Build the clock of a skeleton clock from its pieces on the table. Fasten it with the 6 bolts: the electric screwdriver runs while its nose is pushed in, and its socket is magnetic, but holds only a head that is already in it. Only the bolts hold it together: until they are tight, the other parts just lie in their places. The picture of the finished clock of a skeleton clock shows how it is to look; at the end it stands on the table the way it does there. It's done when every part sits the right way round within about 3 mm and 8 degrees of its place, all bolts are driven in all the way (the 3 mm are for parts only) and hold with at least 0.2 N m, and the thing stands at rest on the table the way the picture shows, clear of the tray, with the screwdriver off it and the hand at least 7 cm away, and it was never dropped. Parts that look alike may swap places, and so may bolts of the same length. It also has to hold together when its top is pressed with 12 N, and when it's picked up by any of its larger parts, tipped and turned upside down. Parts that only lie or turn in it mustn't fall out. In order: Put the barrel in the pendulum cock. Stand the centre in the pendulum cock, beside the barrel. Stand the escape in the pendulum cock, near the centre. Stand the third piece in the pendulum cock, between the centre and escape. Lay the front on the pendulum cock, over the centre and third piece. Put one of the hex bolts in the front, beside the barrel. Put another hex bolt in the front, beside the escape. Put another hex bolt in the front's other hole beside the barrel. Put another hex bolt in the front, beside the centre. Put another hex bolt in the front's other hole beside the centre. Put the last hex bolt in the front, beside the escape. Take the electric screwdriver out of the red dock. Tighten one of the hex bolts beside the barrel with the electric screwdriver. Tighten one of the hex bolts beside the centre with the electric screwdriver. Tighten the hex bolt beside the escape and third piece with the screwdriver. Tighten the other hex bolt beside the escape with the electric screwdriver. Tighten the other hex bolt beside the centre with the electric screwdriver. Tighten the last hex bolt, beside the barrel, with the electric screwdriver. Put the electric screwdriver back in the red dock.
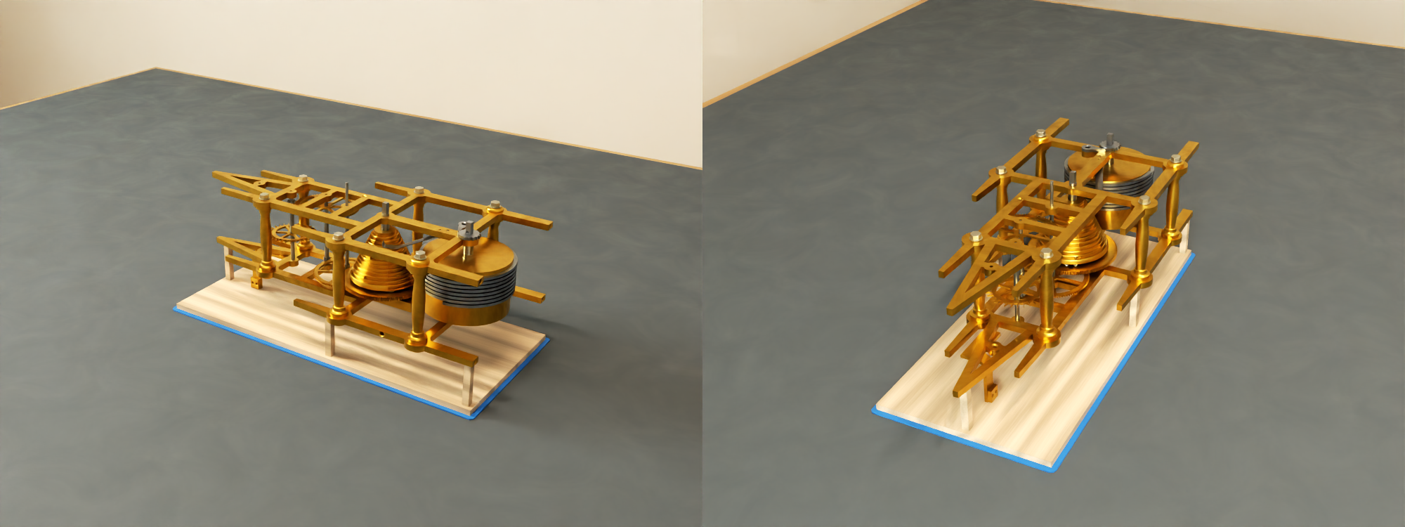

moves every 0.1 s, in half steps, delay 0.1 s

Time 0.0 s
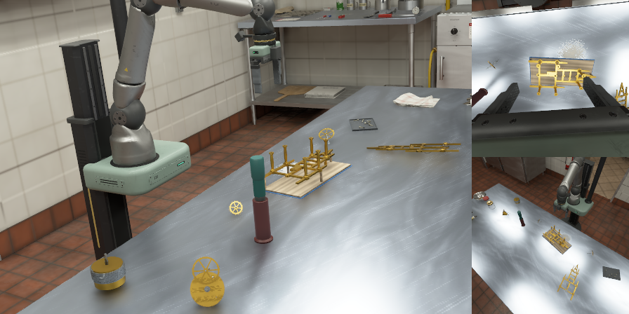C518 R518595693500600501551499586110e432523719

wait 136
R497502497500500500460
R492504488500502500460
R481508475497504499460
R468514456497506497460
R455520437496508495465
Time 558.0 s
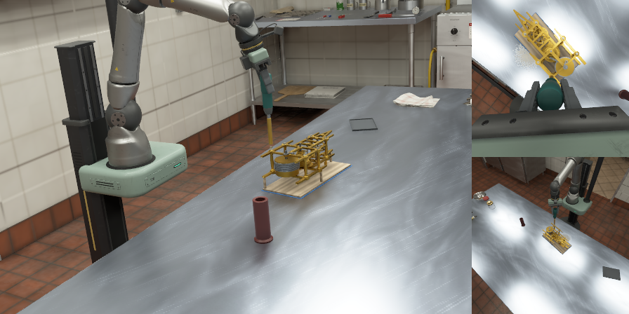C518 R518595681528596506523499403035e423521718

R498504501
R498502501
hold
hold
hold
hold
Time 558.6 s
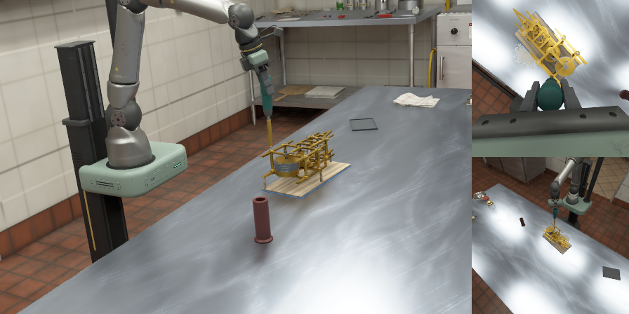C518 R518596681528596506523499403035e423521718

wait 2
R500500500
R500504500
R500506500
R499506498
R500506500
R500508500
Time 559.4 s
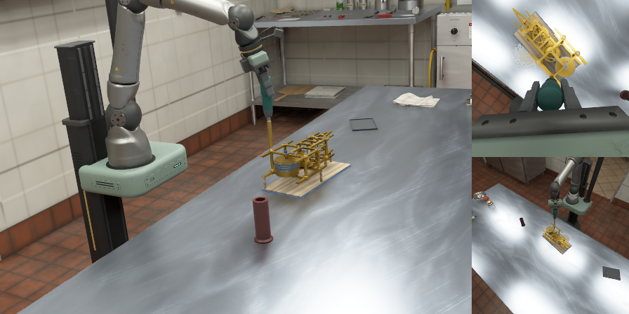C518 R518597681528596506523499403035e423521718

R500508500500498500500
hold
R500508500
hold
R500508500
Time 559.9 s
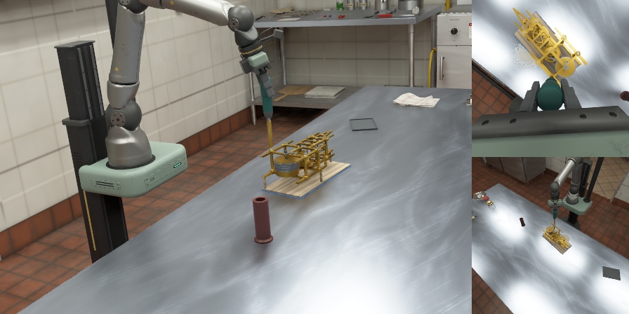C518 R518598681528596506524499403035e423521718

hold
R500508500
hold
R500508500
hold
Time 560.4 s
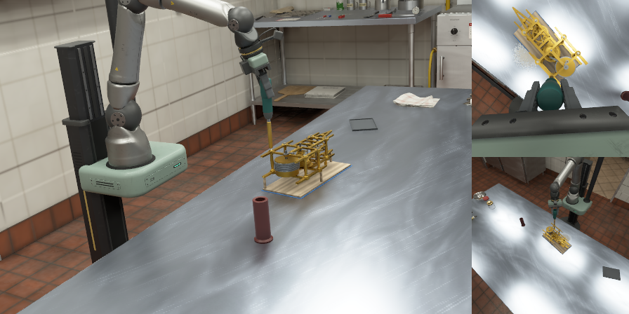C518 R518598681529596507524499403035e423521718

hold
R501508502
hold
R501508502
R502508499
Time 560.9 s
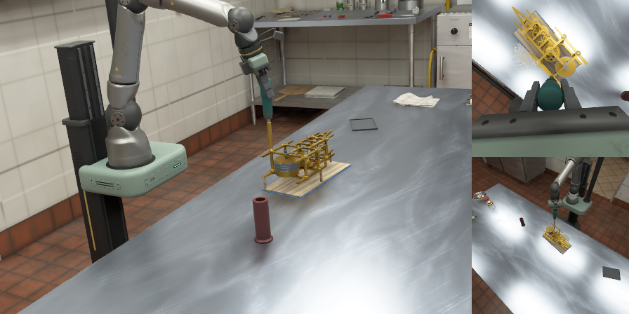C518 R518599681529596506524499403035e423521718

hold
R500508500
R500510500
hold
hold
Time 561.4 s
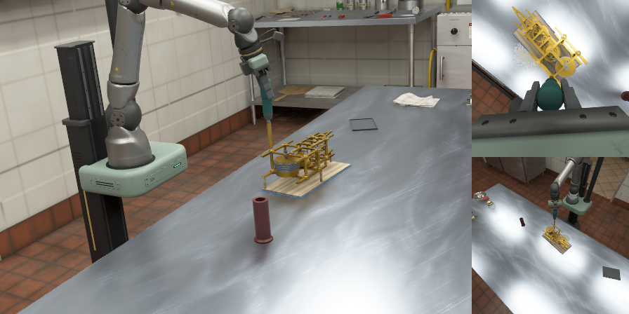C518 R518599681529596507524499403035e423521718

hold
hold
hold
R501510502
hold
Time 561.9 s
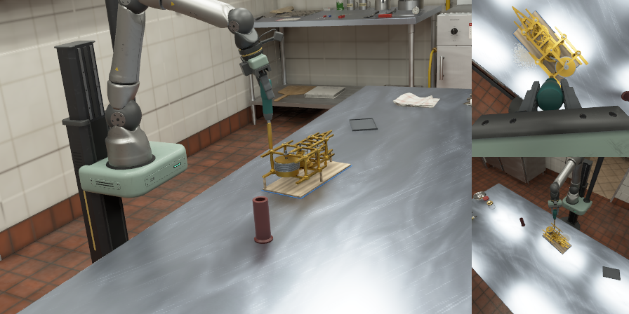C518 R518599681529596506524499403035e423521718

hold
hold
hold
R500510500
hold
